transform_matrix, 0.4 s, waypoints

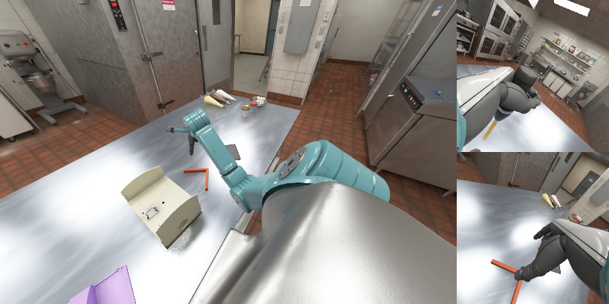R 516 -457 190, 22 9 -97, 47 -88 2, 57, tips 15 -1 125, 15 99 125, 6 44 75. L 606 382 331, 78 -58 -25, -61 -79 -4, 0, tips 15 -43 123, 21 -49 125, 4 -41 122. Base. Head -59 41. Camera 107 -72 622, 38 -65 -66, -86 -51 0
right matrix: 0.853 0.475 0.215 0.516 0.466 -0.880 0.093 -0.457 0.234 0.021 -0.972 0.190; gripper: 0.057; thumb: 0.015 -0.001 0.125; index: 0.015 0.099 0.125; middle: 0.006 0.044 0.075
left matrix: 0.173 -0.607 0.775 0.606 -0.181 -0.794 -0.581 0.382 0.968 -0.040 -0.248 0.331; gripper: 0.000; thumb: 0.015 -0.043 0.123; index: 0.021 -0.049 0.125; middle: 0.004 -0.041 0.122
base: 0.000 0.000 0.000
head: -1.036 0.719

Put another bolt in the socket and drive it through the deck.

right matrix: 0.943 0.043 0.329 0.482 0.059 -0.998 -0.037 -0.535 0.326 0.054 -0.944 0.146; gripper: 0.030; thumb: 0.016 0.018 0.106; index: 0.016 0.079 0.109; middle: 0.006 0.043 0.075
left matrix: 0.177 -0.607 0.775 0.606 -0.184 -0.794 -0.580 0.382 0.967 -0.040 -0.252 0.331; gripper: 0.001; thumb: 0.027 -0.073 0.106; index: 0.018 -0.015 0.102; middle: 0.006 -0.033 0.116
head: -1.035 0.719
